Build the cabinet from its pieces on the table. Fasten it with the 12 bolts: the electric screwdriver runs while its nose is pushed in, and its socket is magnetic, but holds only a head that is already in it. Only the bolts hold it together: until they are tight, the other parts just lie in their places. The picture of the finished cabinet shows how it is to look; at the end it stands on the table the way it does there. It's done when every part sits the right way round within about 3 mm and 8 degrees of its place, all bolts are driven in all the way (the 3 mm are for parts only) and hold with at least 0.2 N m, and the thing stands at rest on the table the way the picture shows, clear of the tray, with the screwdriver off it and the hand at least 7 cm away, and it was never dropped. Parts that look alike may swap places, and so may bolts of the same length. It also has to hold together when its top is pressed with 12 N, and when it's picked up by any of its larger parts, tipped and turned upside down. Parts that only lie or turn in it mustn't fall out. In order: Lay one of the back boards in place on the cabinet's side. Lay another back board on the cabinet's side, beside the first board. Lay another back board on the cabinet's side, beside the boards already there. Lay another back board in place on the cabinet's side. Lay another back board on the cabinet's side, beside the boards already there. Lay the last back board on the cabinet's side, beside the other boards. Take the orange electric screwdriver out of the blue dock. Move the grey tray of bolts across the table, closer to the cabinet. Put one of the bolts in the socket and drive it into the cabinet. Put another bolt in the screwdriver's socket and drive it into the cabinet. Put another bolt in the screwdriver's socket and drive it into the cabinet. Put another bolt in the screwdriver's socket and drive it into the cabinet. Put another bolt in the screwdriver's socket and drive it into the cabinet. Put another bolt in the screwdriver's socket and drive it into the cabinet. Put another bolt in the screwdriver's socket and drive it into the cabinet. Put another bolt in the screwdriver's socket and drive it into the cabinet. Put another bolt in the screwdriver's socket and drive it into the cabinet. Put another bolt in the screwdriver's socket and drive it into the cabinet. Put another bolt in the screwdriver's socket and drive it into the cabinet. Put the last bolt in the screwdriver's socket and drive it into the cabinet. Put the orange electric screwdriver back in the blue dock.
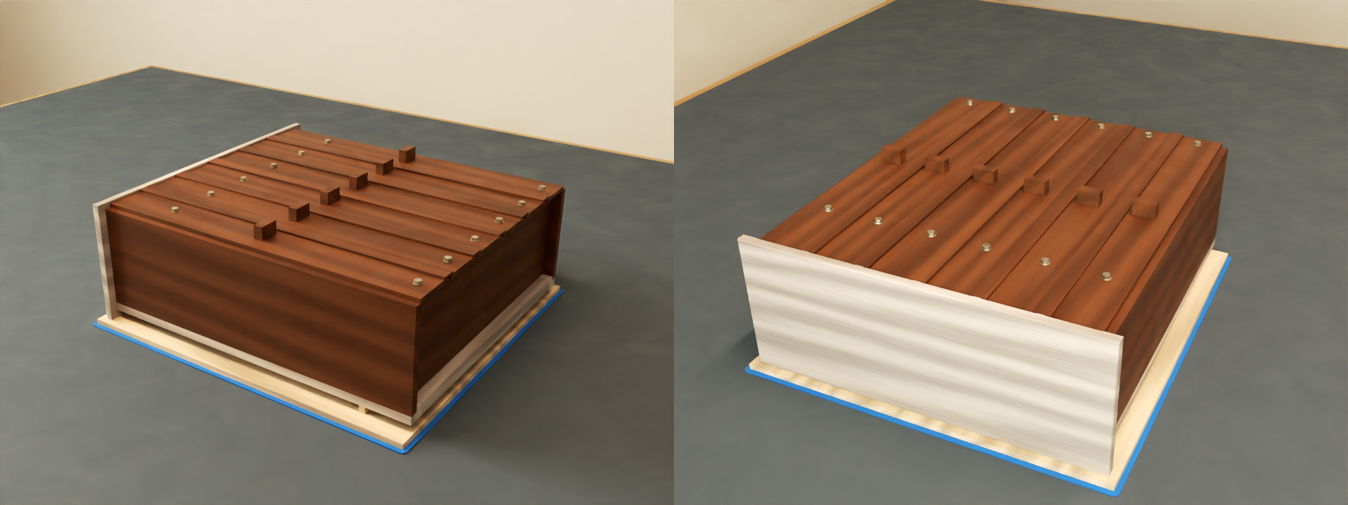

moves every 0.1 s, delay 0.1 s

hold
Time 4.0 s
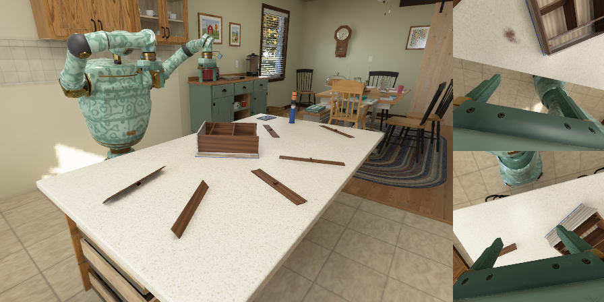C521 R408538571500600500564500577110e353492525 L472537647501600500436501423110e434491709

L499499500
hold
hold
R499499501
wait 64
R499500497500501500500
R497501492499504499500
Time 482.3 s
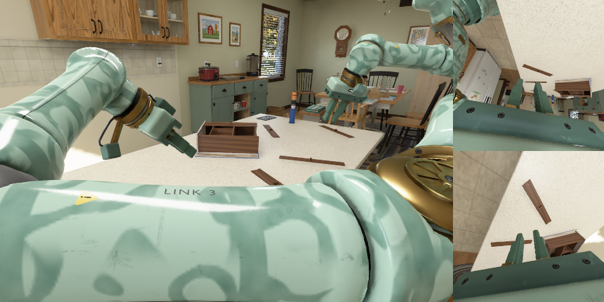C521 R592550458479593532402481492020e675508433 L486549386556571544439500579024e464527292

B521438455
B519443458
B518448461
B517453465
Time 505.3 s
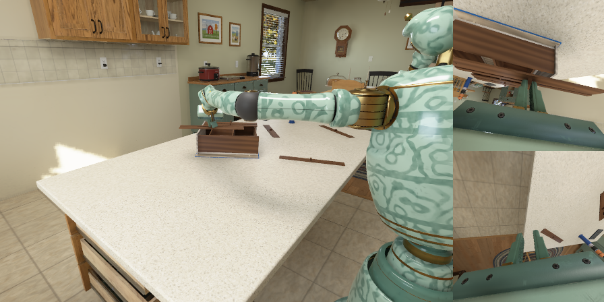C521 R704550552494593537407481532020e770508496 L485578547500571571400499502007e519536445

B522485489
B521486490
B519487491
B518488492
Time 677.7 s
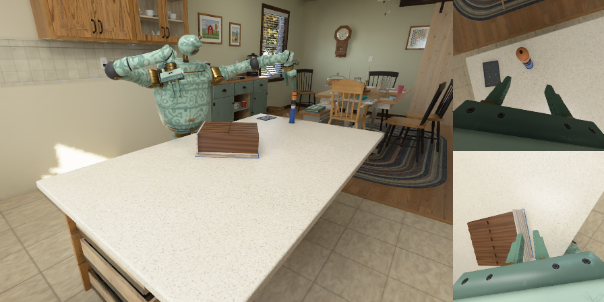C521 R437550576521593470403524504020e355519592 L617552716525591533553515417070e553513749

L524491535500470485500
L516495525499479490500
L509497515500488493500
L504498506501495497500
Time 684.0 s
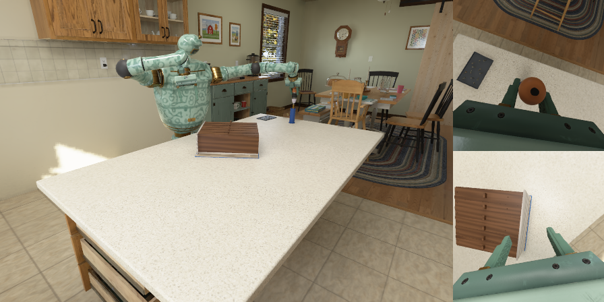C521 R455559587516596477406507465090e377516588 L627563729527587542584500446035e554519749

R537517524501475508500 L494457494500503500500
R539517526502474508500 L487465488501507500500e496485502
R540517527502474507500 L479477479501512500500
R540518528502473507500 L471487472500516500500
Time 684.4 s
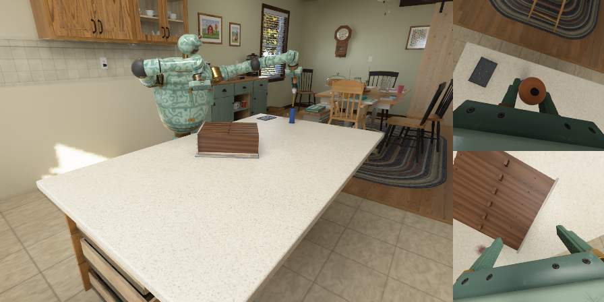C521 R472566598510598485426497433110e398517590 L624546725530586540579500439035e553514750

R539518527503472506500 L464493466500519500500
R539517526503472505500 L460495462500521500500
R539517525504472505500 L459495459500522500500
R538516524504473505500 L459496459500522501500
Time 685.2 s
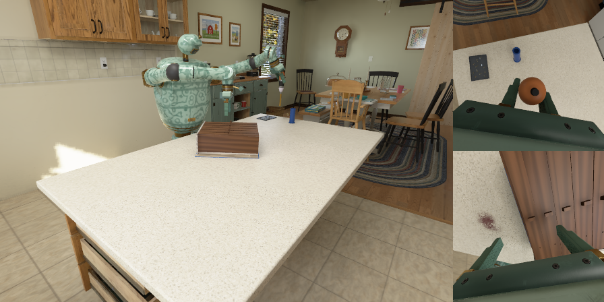C521 R504581618500600499493499400110e433523608 L592543693548586515530500404035e552512754

R504501503500497500500 L459494461500522500500
L460494461500522500500e499487484
L459495460500522500500
L457496459500522500500
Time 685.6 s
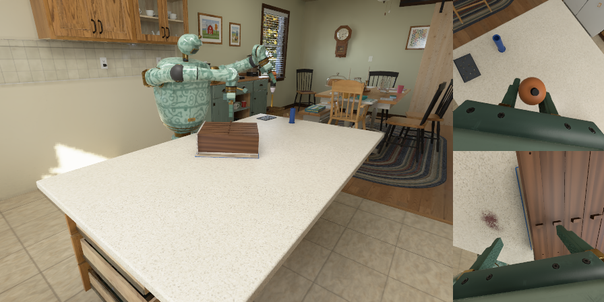C521 R506582619499600499498499400110e435523609 L575541677551586499498500400035e551507747

L456497459499523501500
L458498461499522501500
L462498465499520500500
L467498470500518500500
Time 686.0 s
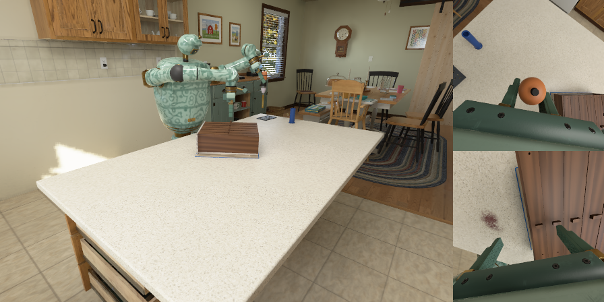C521 R506582619500600499498499400110e435523609 L557540660548586483466500406035e551504737

L475498480500513500500
L485498490499507500500
L493499496
L498499499500501500500
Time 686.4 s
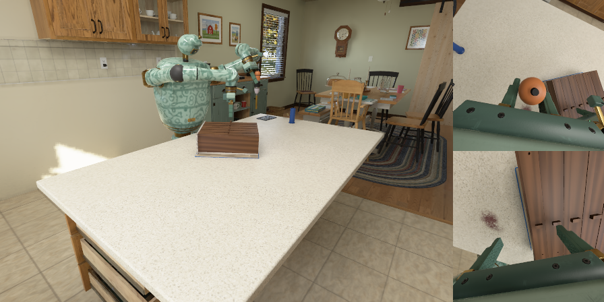C521 R506582619500600499498499400110e435523609 L548540652544586475452499412035e550503733

hold
hold
B500500501
B499505509
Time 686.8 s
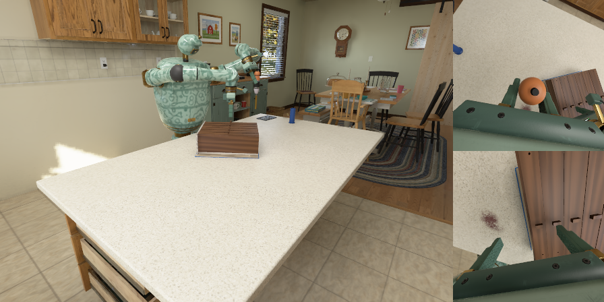C521 R506582619500600499498499400110e435523609 L548540652544586475451500413035e550503733

B497513523
B495521539
B493528553
B491533562
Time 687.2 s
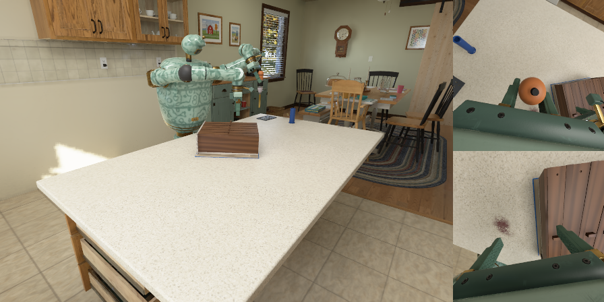C521 R522582636500600500509500400110e452523618 L560540673547586480461500408035e554503754

B490536567
B490536567
B491534563
B493529554
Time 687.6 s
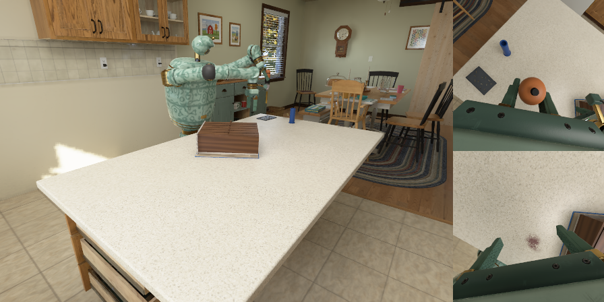C521 R546582672500600499528499404110e481523640 L576540716549586489480499402035e554503793

B495522542
B497514526
B499507512
B501507513
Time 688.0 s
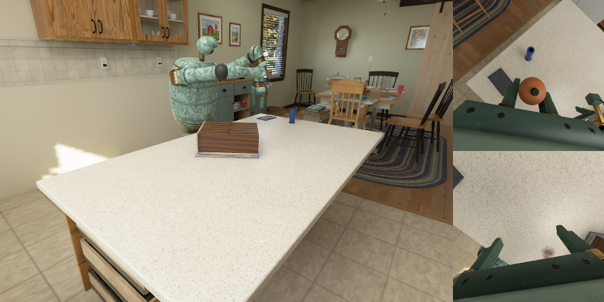C521 R554582688500600499537499407110e492523651 L580540735550586494488499401035e551503810

B502513526
B503522542
B504529554
B505533564
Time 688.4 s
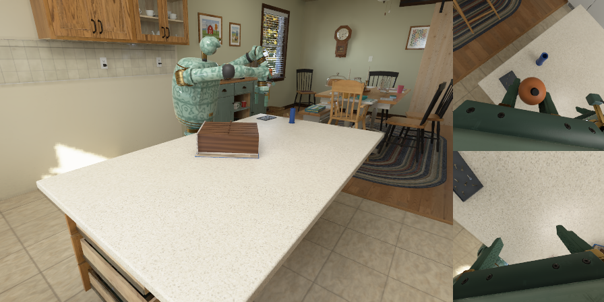C521 R566582710500600499547500412110e508523666 L586540759551586500500500400035e549503831

B505534567
B505535567
B504532561
B504527552
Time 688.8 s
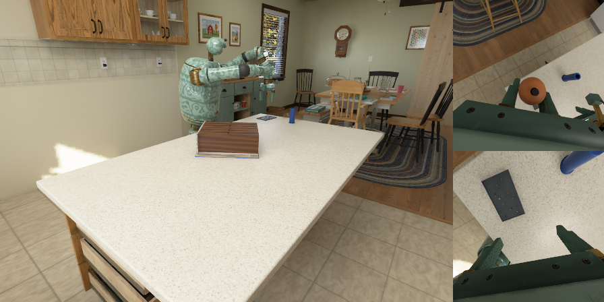C521 R579582749500600499563499423110e531523694 L590540801550586509520499402035e539503863

R498499498 B503521539
B502512522
hold
hold
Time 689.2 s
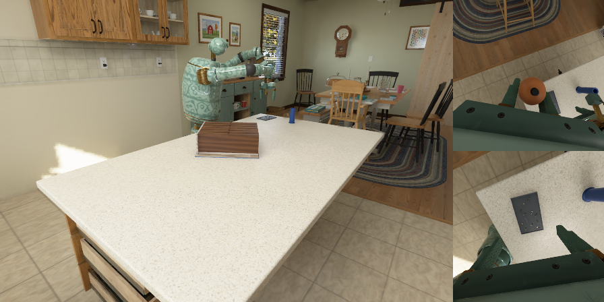C521 R582582765500600499569499428110e539523707 L589540818549586513527499404035e533503876

hold
hold
hold
hold
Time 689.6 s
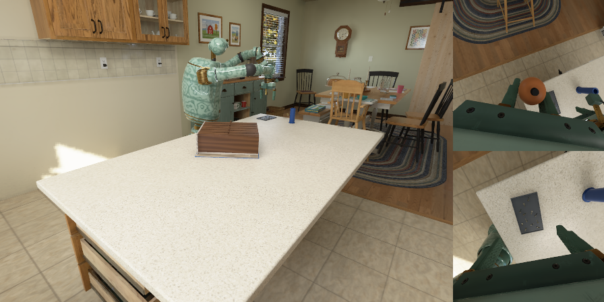C521 R582582764500600499569499428110e539523706 L589540817549586513527500404035e534503876

hold
hold
hold
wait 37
R499501500
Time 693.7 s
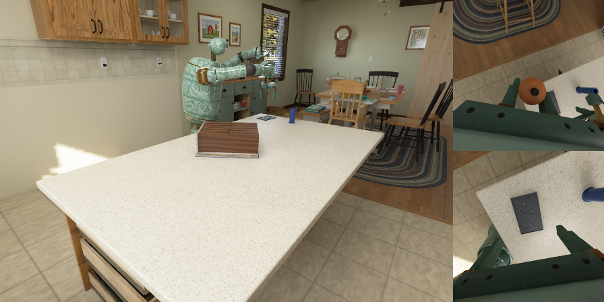C521 R582582764500600499569499428110e539523706 L589540817549586514527500404035e534503876

R499507500
R500516500
R501528501
R501538501
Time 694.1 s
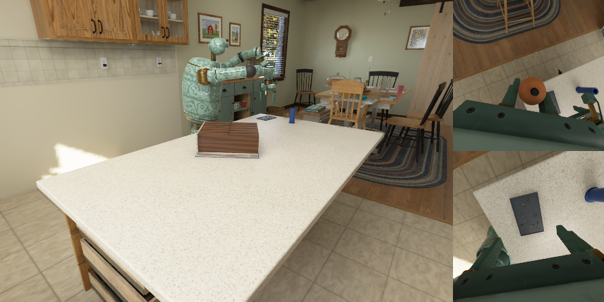C521 R582589764500600499569499428110e539528707 L589540817549586514527500404035e534503876

R501542502
R501541502
R501539501
R501536500501500499500
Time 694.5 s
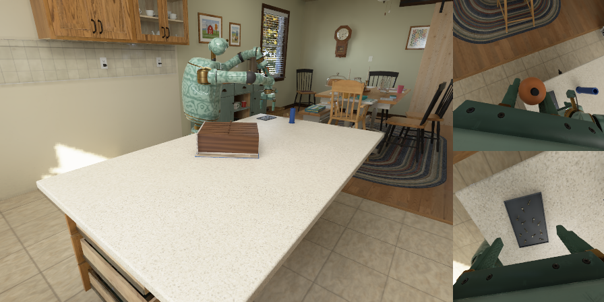C521 R583607765500600499569500428110e540539709 L589540817549586514527500404035e534503876

R501530500
R500524500
R499516500
R499510501
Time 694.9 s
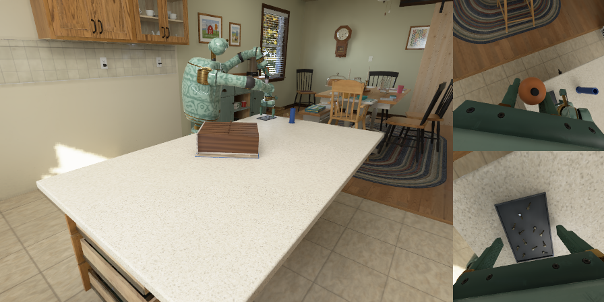C521 R583618765500600500569500428110e539545711 L589540817549586514527500404035e534503876

R499506500
R499503500
hold
hold
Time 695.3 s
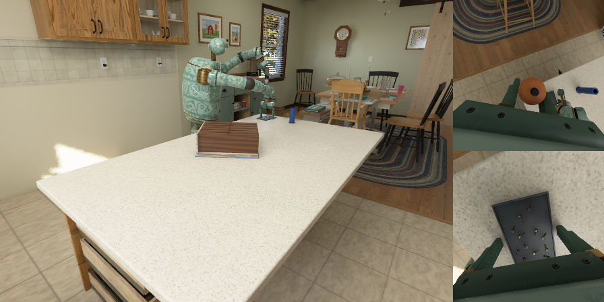C521 R583621765500600500569500428110e539547711 L589540817549586514527500404035e534503876

R500499500500500500470
hold
hold
hold
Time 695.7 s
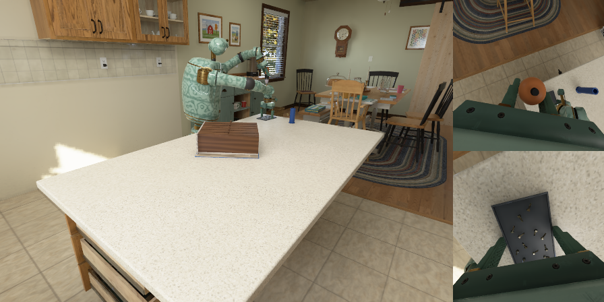C521 R584620765500600500569500428096e539547711 L589540817549586514527500404035e534503876

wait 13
R499498500
R499496500
R500492500
R500485500
R500477500
R499471497
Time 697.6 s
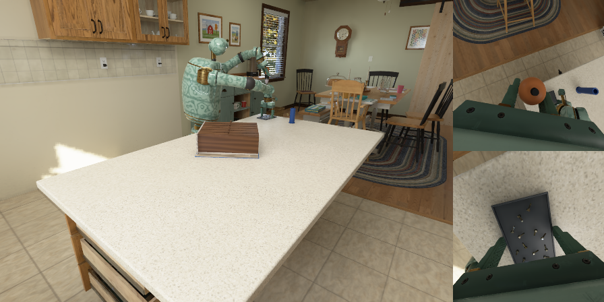C521 R584617765500600500569500428096e539544710 L589540817549586514527500404035e534503876

R499469491
R498472483
R497476473
R496479465
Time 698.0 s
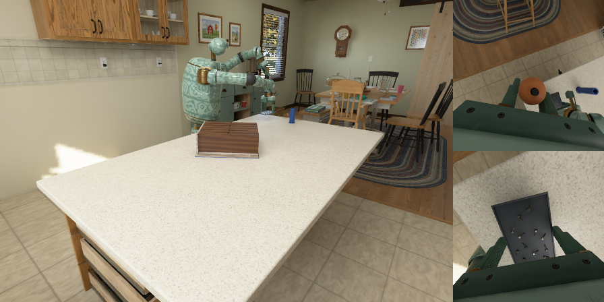C521 R583606760501600500569500428096e539536702 L589540817549586513527500404035e534503876

R496480459500499500500
R496481458
R496481458
R496481458
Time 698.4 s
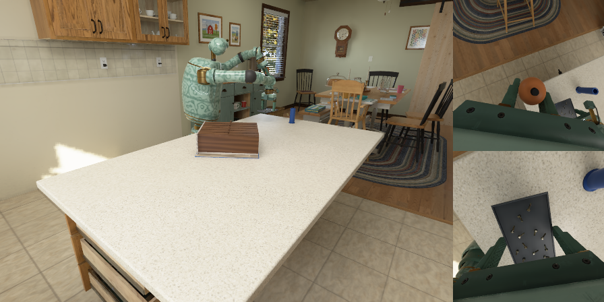C521 R582599743501600500570500429096e536531685 L589540817549586513527500404035e534503876

R497481459
R497480460500499500500e487492470
R497481460
R497480459
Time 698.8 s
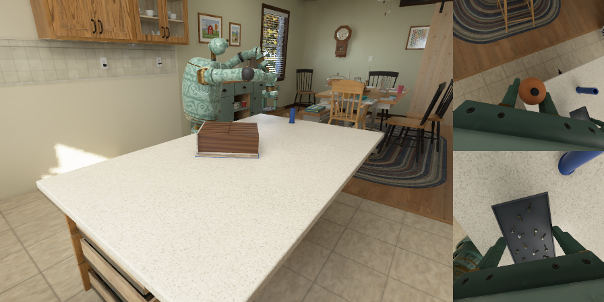C521 R581592725501600500571500430096e530527671 L589540817549586513527500404035e534503876

R497481459
R497480460499499500500
R497482463
R497484468
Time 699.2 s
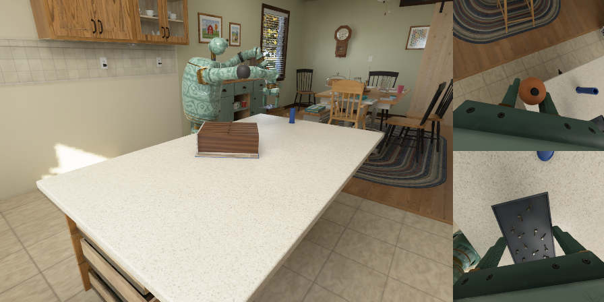C521 R579585708501600500572499430096e523522661 L589540817549586514527500404035e534503876

R498488477500500500500
R498492486
R498495494
hold
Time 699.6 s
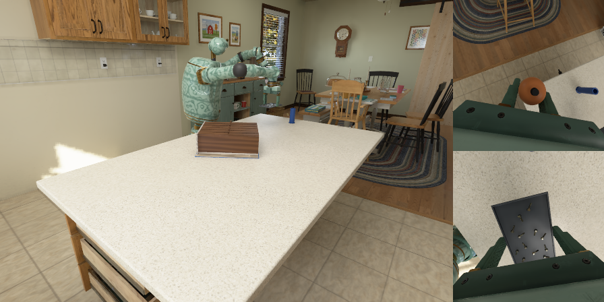C521 R579582699501600500572500430096e520521657 L589540817549586514527500404035e534503876

R499496500
hold
hold
B499498495
B498492484
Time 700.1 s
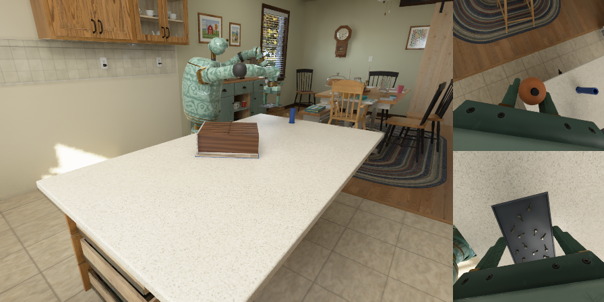C521 R579582699501600500572499430096e519521656 L589540817549586513527500404035e534503875

B497485470
B495478456
B493472444
B491468436
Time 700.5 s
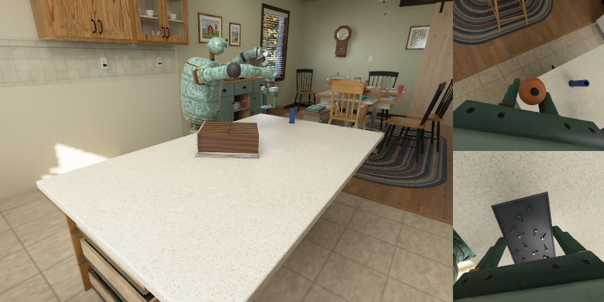C521 R567582678500600500564499423096e500521640 L590540795550586508517500401035e542503855

B490465430
B490463427
B491463427
B491465431
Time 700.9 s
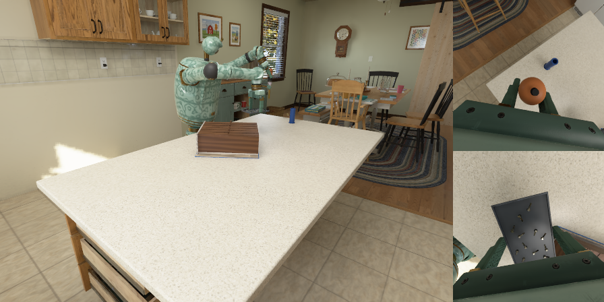C521 R538582641500600500546500411096e463521617 L584540750551586498496500400035e551503818

B492469437
B493473446
B495479458
B497486473
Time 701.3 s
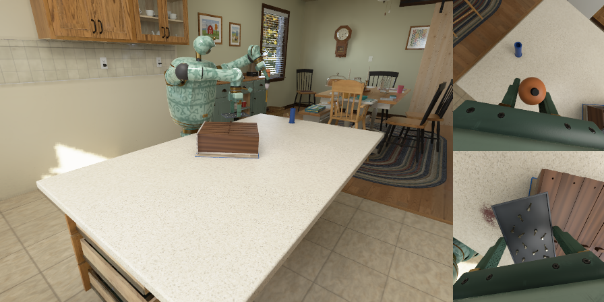C521 R507582614501600500530500405096e433521605 L572540713550586489478500402035e552503790

B498493486
B500495491
B503491483
B506484469
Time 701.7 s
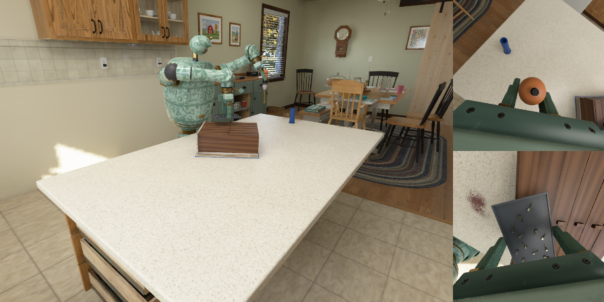C521 R499582609500600499525499403096e425521603 L569540705549586486473499404035e552503781

B507477455
B508472444
B509467435
B510464430
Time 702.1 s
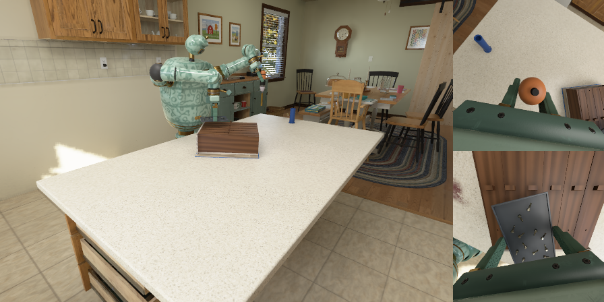C521 R474582589500600499511499401096e397521593 L557540673546586479459500409035e552503749

B511463427
B511463427
B510465432
B508469440
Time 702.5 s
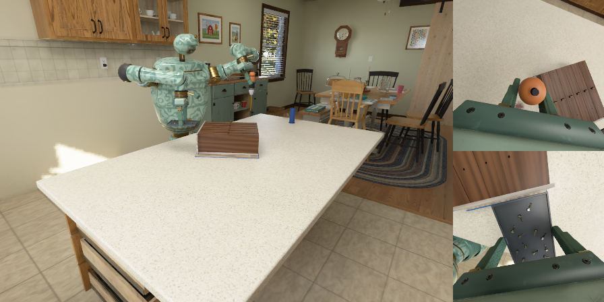C521 R433583566500600500489500401096e359521587 L532540631541586470441500419035e543503706

B507474450
B506481463
B504488477
hold
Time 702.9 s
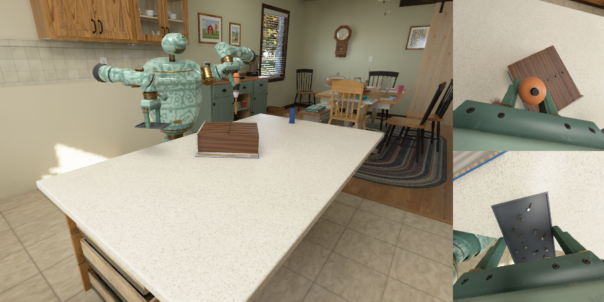C521 R404583557500600500476500403096e338521588 L512540608537586465430500428035e535503684

hold
hold
hold
hold
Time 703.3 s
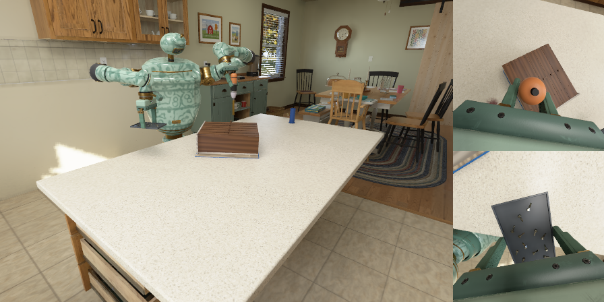C521 R403582557500600499475499403096e337521588 L511540607536586464430500429035e535503684

hold
hold
hold
hold
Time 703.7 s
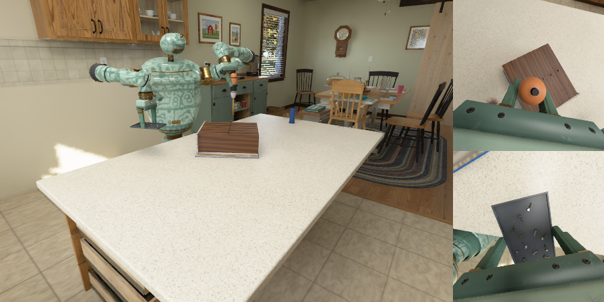C521 R403582557500600499475499403096e337521588 L511540607536586464430500429035e535503684

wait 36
R500498501
R500503501
R500512500
R501523499
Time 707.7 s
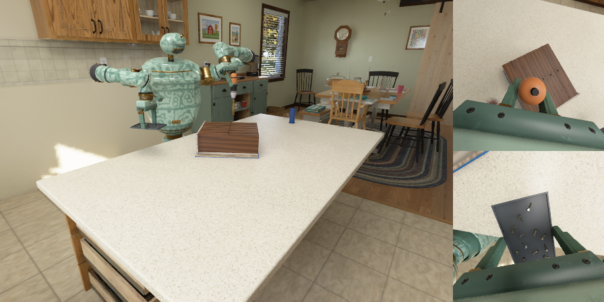C521 R403584557500600499475499403096e338523588 L511540607536586464430500429035e535503684

R502532498
R502537497
R502537498500499500500
R501535500
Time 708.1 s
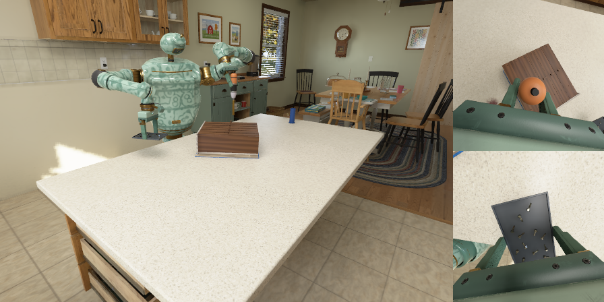C521 R404600556500600500475500403096e340532586 L511540607536586464430500429035e535503684

R500531500
R500525501
R500520502
R499515502
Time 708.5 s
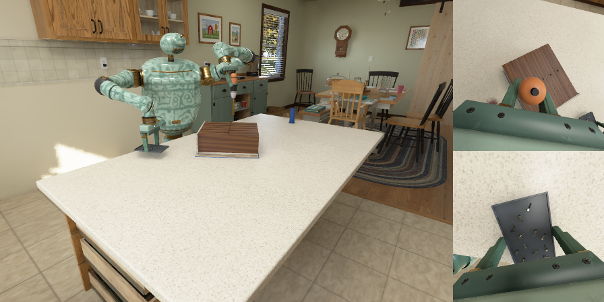C521 R405614555500600500476500403096e342540586 L511540607536586464430500429035e535503684

R499510501
R500505501
R500502501
R500501501
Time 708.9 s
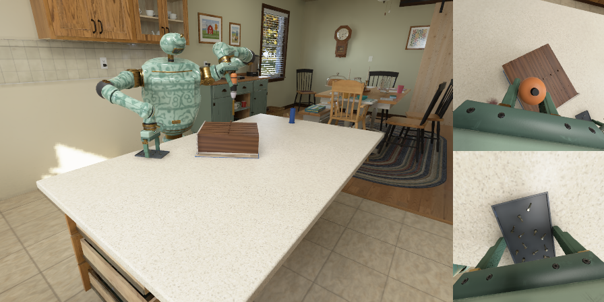C521 R405620555500600500476500403096e343542586 L511540607536586464430500429035e535503684

R500500501
R499500501
hold
hold
hold
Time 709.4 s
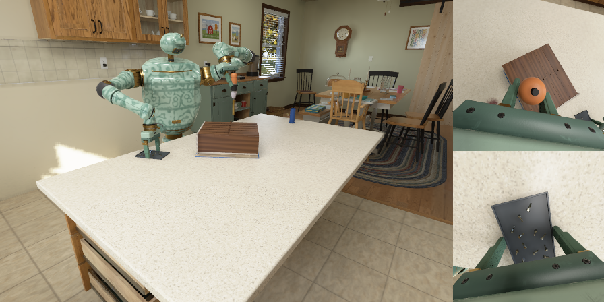C521 R405620556500600499476499403096e343542586 L511540607536586464430500429035e535503684

hold
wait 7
R500503501500500500514
hold
hold
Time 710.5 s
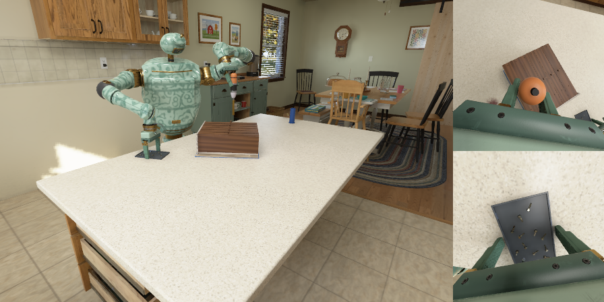C521 R405621556500600500476500403110e343543587 L511540607536586464430500429035e535503684

R499500500
R499499500
R499497500
R500492500
R502484500
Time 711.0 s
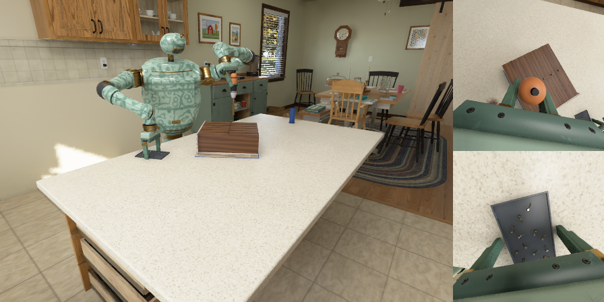C521 R405620556500600500476500403110e343542586 L511540607536586464430500429035e535503684

R504477499
R506470499
R507470500
R505476500
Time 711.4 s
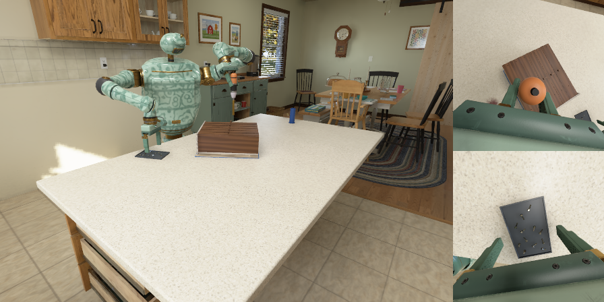C521 R407609555500600499476499403110e344536586 L511540607536586464430500429035e535503684

R503485500
R501493500
R500497500
hold
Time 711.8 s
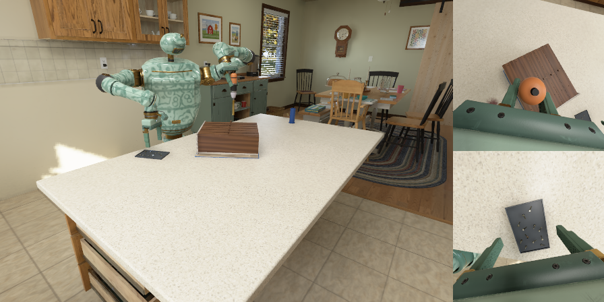C521 R408605555500600500476500403110e344534586 L511540607536586464430500429035e535503684

R500499501
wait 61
R500500501500500500488
R501503501500498500500
R503507500500495500460
